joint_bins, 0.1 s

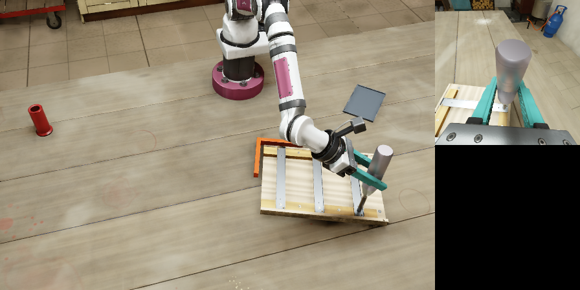R joints 5 56 70 48 70 46, 577 146 920, 29 78 -56, 94 -34 0, 36. Camera 1045 -352 1668, -65 18 -74, 26 97 0

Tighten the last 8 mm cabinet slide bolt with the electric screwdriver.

128 129 128 128 128 128 0
